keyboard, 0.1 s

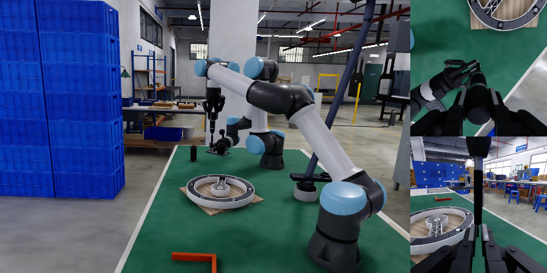R 60 407 1441, -51 0 -86, -86 0 51, 9. L 49 214 1422, 0 100 0, -87 0 -49, 29. Camera 542, 1 23 97, 100 -3 0

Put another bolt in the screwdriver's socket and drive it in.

R> d2 w5 i1 z9 L> a1 s2 x29
